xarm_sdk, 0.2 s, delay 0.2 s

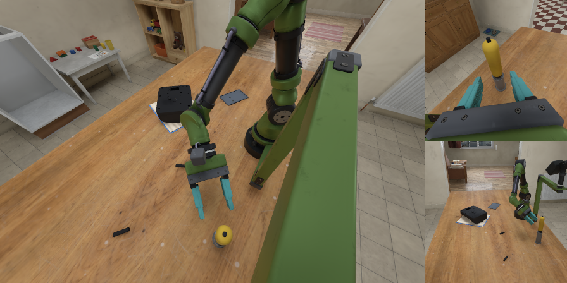R 45 371 168, -60 59 -54, 70 71 0, 60. Camera 16 436 537, 29 -51 -81, -87 -49 0
arm.set_servo_cartesian([44.9, 370.8, 168.3, 179.8, -57.5, 135.6])
arm.set_gripper_position(541)

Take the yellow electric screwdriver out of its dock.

arm.set_servo_cartesian([41.2, 373.2, 168.2, 180.4, -58.2, 134.5])
